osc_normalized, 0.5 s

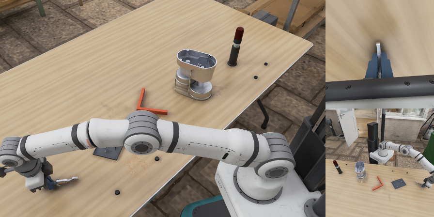R 743 -179 779, -19 -1 -98, 2 -100 1, 5. Base. Camera 508 372 1679, -19 -65 -74, -96 27 1

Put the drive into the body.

[-0.164, -0.095, 0.408, -0.002, -0.097, -0.125, 1.00, 0.000, 0.000, 0.000]
